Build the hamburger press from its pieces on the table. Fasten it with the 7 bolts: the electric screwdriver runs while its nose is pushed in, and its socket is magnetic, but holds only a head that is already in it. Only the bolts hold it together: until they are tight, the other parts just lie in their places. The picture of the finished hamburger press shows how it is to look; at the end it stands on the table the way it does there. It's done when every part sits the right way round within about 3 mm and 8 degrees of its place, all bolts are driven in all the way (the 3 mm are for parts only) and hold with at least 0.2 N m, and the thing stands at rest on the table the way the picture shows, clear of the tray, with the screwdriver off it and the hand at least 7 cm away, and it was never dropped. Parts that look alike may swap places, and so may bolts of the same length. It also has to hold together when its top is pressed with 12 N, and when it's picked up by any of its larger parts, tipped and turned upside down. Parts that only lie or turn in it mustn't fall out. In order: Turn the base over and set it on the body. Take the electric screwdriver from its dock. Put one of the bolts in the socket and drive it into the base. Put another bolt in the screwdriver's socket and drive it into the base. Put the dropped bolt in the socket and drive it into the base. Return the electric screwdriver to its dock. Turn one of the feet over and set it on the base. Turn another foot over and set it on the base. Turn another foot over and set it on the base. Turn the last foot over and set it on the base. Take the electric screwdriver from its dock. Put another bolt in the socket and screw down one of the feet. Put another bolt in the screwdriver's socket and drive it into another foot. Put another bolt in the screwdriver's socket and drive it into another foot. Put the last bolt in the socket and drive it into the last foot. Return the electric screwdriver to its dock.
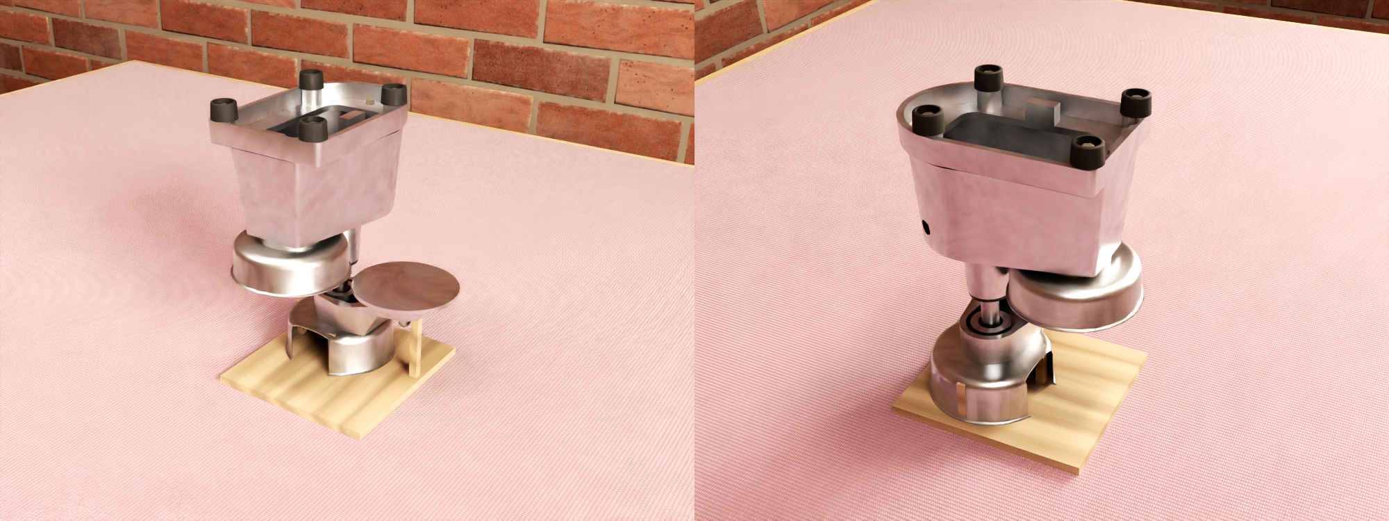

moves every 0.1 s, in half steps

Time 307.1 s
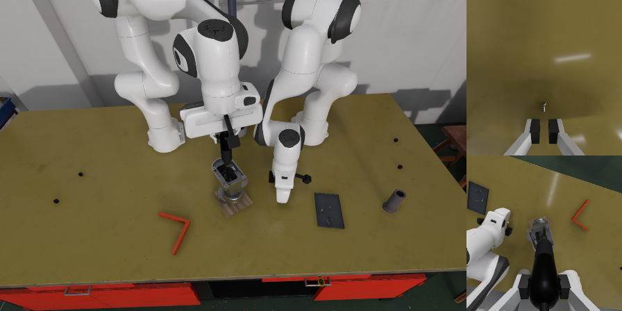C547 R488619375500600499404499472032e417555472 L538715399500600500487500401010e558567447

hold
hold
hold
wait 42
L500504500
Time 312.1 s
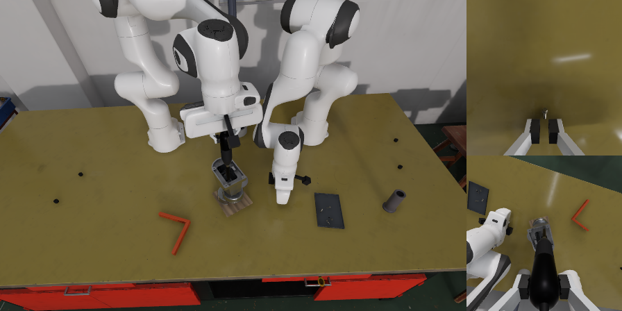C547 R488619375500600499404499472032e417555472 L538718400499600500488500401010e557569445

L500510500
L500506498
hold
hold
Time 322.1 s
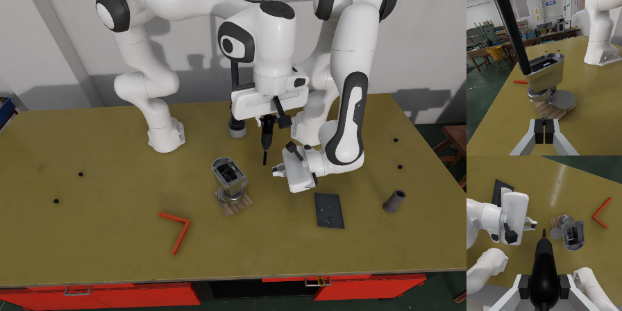C547 R519616387500600499404500472032e423558460 L526674389402521498501513599002e582560451

R510504505 L478494500525494513500
R510508505 L478498500515496508500
R508510505 L482500500
R504510500 L488500501502500502500
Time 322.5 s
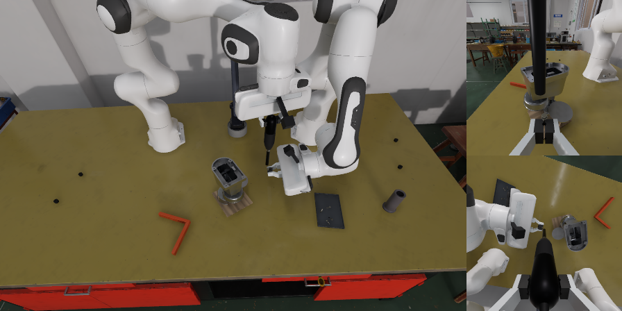C547 R521617388500600498404499472032e423559459 L521673389401515497497499600002e581561449

R502508500
R500506500 L498500500
hold
R500498500
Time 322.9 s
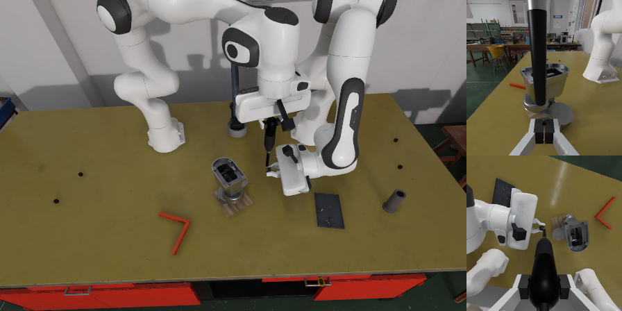C547 R521619388500600499404499472032e423559459 L520673389401514497497500600002e580561449

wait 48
R500500500
R500504502
R502508504
R502514504
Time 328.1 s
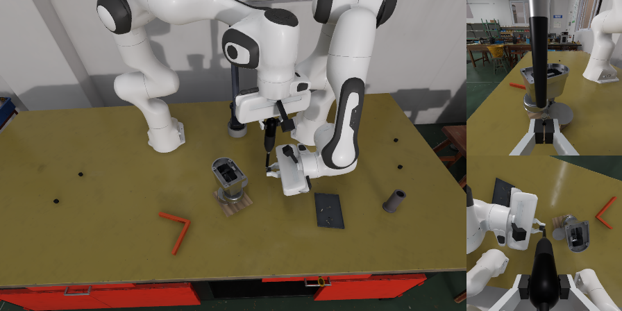C547 R521620388500600499404500472032e423559459 L520673389401514497497500600002e580561449

R500516504
R498514502
R500506500
hold
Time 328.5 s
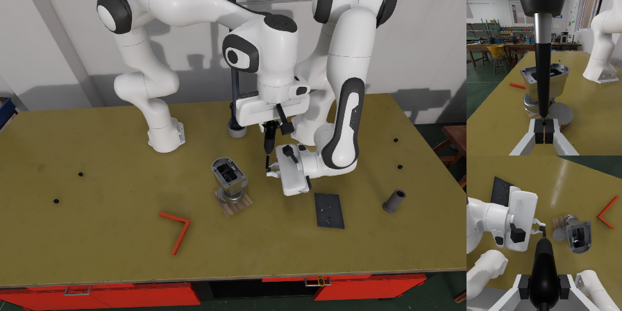C547 R521623389500600498404500472032e423559459 L520673389401514497497500600002e580561449

hold
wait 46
R500500500
R500504500
R500508500
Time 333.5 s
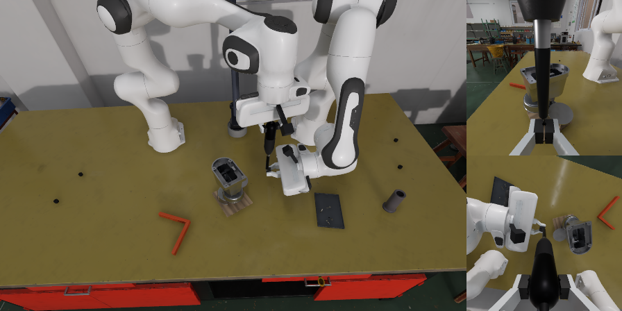C547 R521624389500600499404500472032e423559459 L520673389401514497497500600002e580561449

R500510500
R500510500
R500514500
R500514500
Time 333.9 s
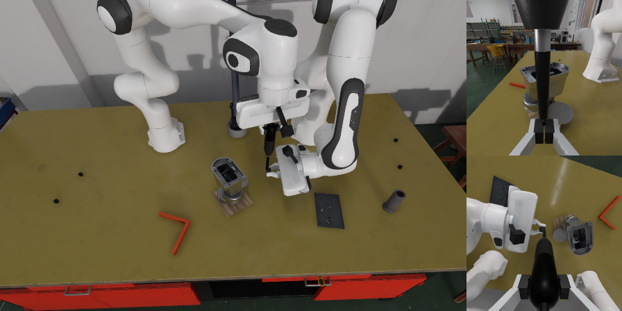C547 R521625389500600499404499472032e424559458 L520673389401515497497499600002e580561448

R500514500
hold
hold
L500496500500500500500
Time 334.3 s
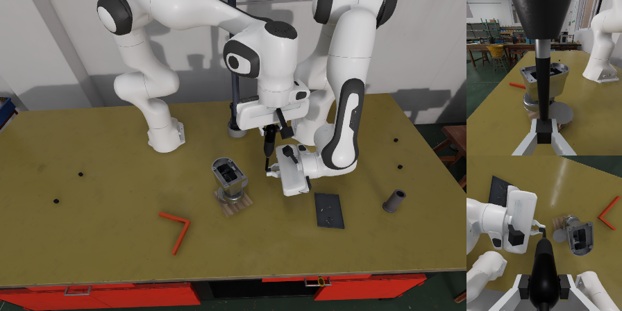C547 R521626389499600498404499472032e424559458 L520673389401514498497500600000e580561448

hold
R500504502
R500502500
R500500500
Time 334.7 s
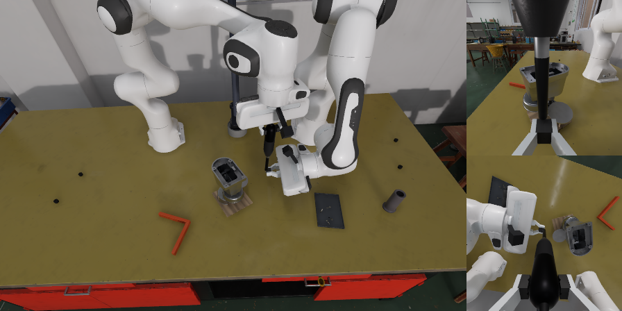C547 R521626389499600498404499472032e424559458 L520673389401515498498500600000e580561448

R502500502
R502500502
hold
hold
R500498500500500500500 L500500500
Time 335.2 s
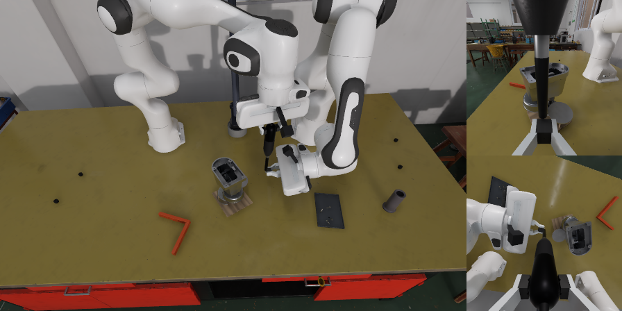C547 R521625389499600498404498472032e424559458 L521673389401515498498500600000e580561449

hold
hold
hold
hold
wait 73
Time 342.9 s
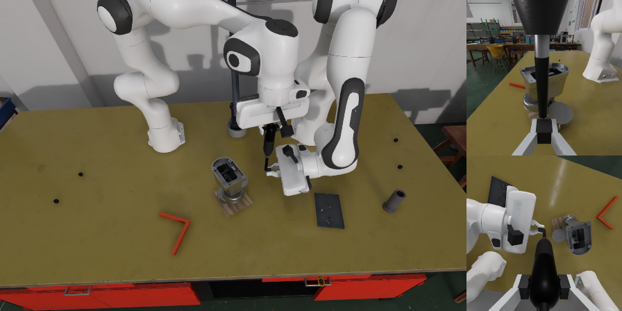C547 R521625389499600498404498472032e424559458 L521673389401515498497500600000e580561449

hold
hold
L500500500500500500514
hold
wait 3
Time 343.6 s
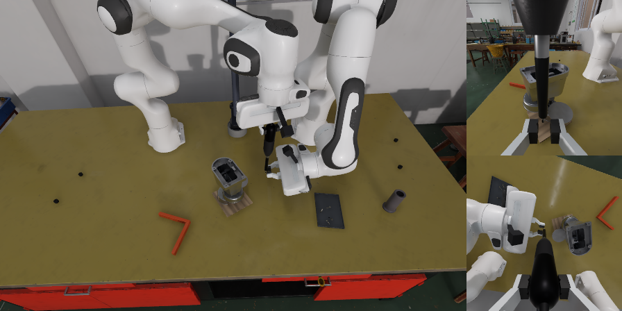C547 R521625389499600498404498472032e424559458 L521673389401515498497500600014e580561449

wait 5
L502500500
L508498501
R500494500 L516496500
R500486500 L526492501
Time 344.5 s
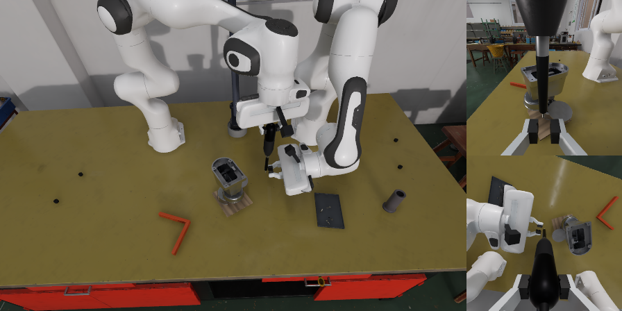C547 R521625389499600498404498472032e424559458 L523673389401515497497500600014e581561449

R498474498 L538484502500500502500
R494464497 L552472502500500504500
R481460492 L563460499499500506540
R463462488 L564448499499502508540
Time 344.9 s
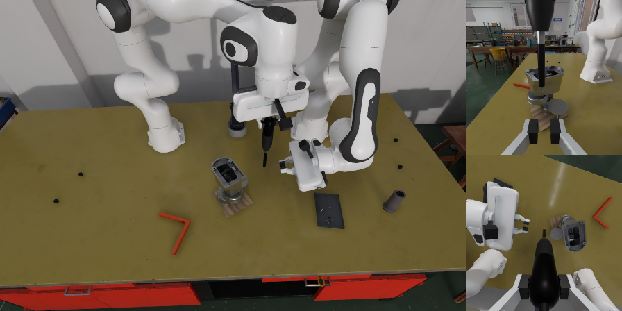C547 R518618388499600498404498472032e423558460 L534666389401512497497500600017e585559454

R442474480500500498500 L566438499501502508540
R424490474 L566434501501500510534
R419504471 L564432501499500510500
R430516474500502500500 L563432499499502510500
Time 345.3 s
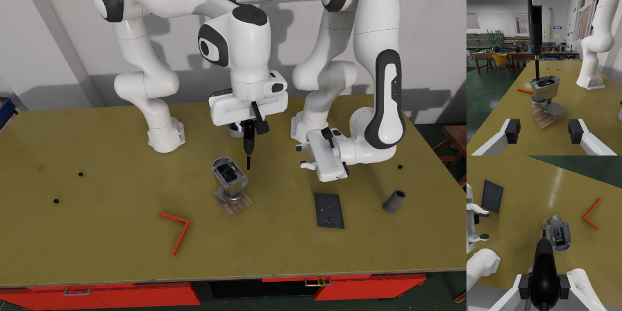C547 R505616383500600498404499472032e419556468 L546654390400506497497499600058e589556464

R452520483 L559434498499502508500
R471522491 L552440500499502506500
R486518496 L540452502499502506500
R496516500 L528468501
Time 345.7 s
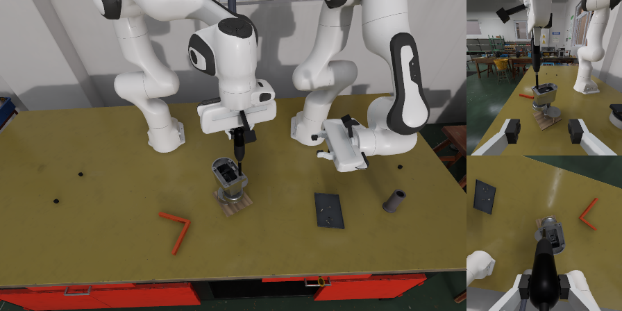C547 R498621381500600498404499472032e418556471 L557641390400502498498499600058e591555471

R500512500 L514484500
R500508500 L506494499500500502500
R500504502
L500500500
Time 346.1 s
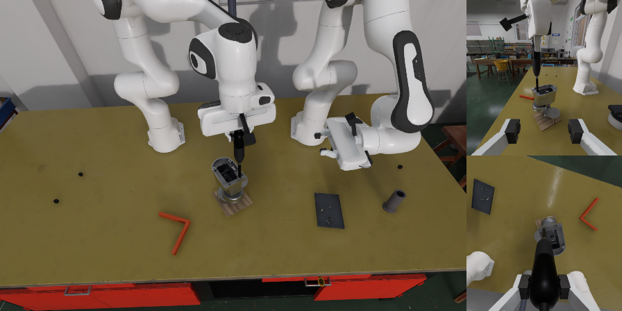C547 R498623381500600498404499472032e418556471 L559640390400501498498499600058e591555472

hold
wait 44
R502500500
hold
R502502500
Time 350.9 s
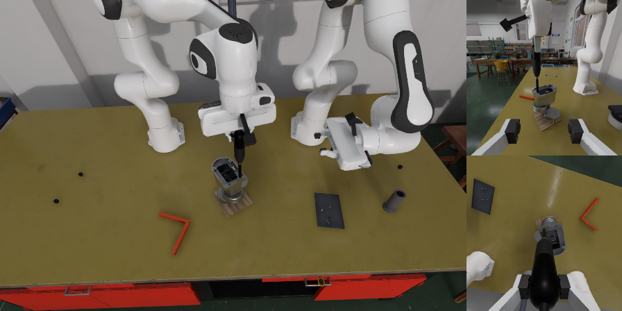C547 R498623381500600498404499472032e418556471 L558640390400501498498499600058e591555472

R500504498
R500506500
R500504500
R502502500
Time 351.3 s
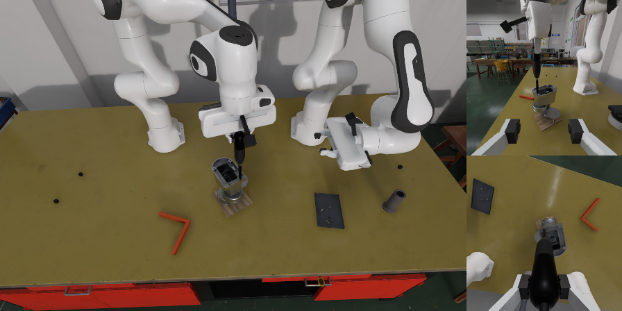C547 R498625381500600498404499472032e418556471 L558640390400501498498499600058e591555472

R500502500
hold
R500498500
hold
hold
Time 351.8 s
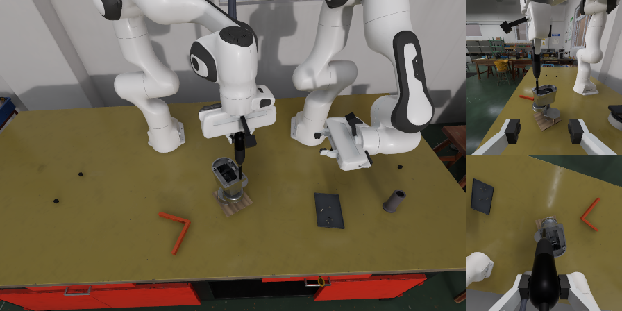C547 R498625381500600498404499472032e418556470 L558640390400501498498499600058e591555472

hold
hold
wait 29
R500500500
R500502500
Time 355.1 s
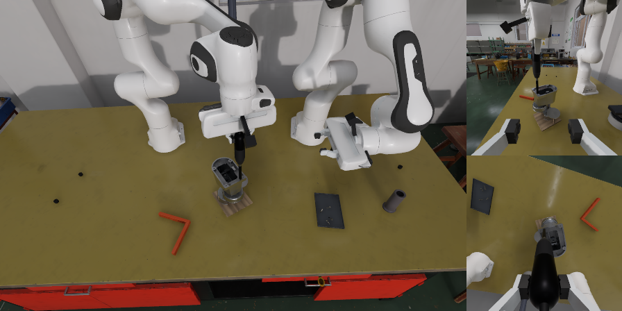C547 R498625381500600498404499472032e418556470 L558640390400501498498499600058e591555472

R500504500
R500504500
R500506500
R500508500
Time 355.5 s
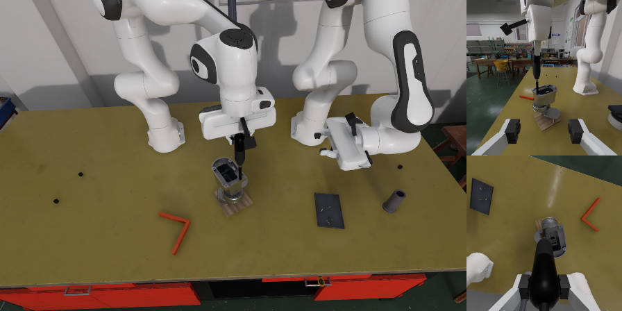C547 R498626381500600498404499472032e419556470 L558640390400501498498499600058e591555472

R500508500
R500512500
hold
R500510500
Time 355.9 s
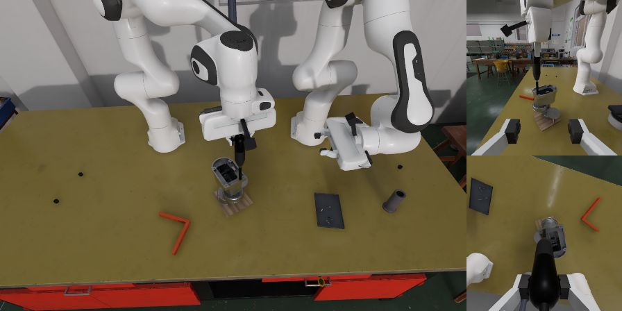C547 R498627381500600498404499472032e419556470 L558640390400501498498499600058e591555472

hold
hold
hold
hold
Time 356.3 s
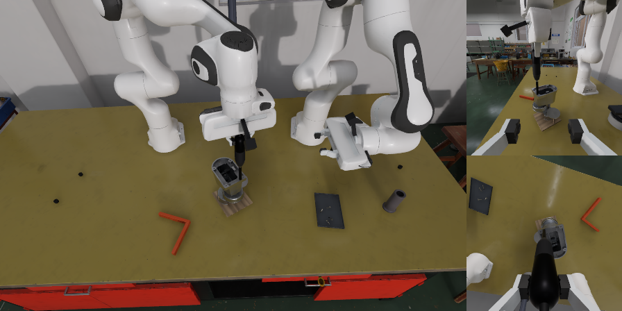C547 R498627381500600498404499472032e419556470 L558640390400501498498499600058e591555472

hold
R498508502
hold
hold
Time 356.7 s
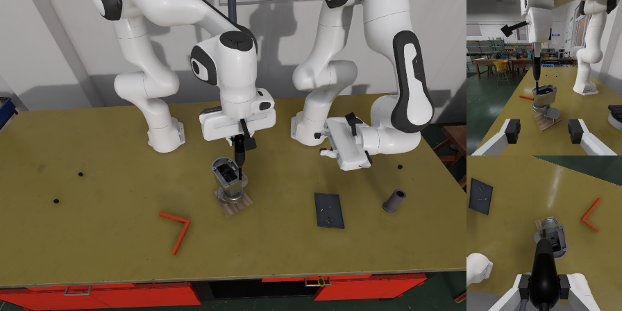C547 R498627381500600497404499472032e419556470 L558640390400501498498499600058e591555472

R500510500
hold
hold
hold
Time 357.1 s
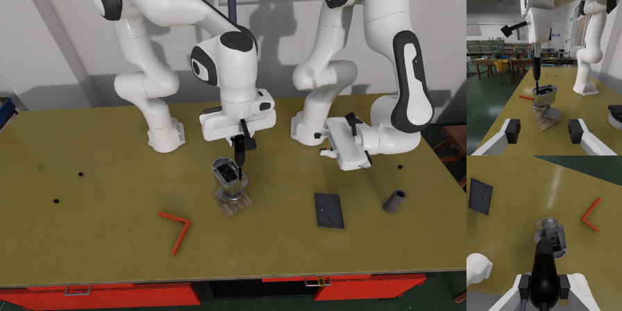C547 R498628381500600498404499472032e419556470 L558640390400501498498499600058e591555472

hold
hold
hold
hold
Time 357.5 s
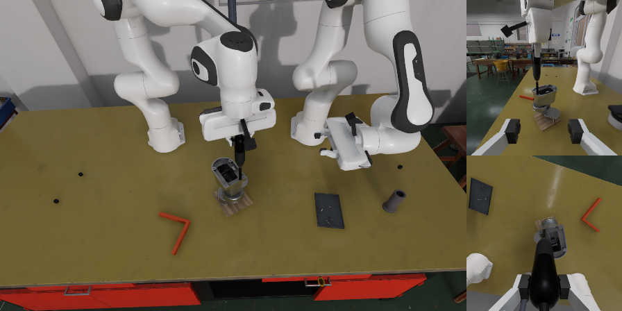C547 R498628381500600498404499472032e419556470 L558640390400501498498499600058e591555472

R498510500
hold
hold
hold
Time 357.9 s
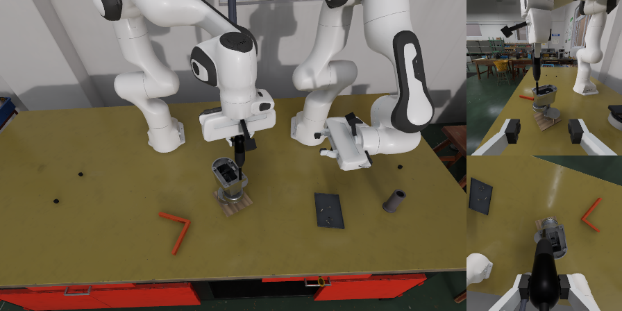C547 R498628381500600498404499472032e419556470 L558640390400501498498499600058e591555472

hold
R500508500
hold
hold
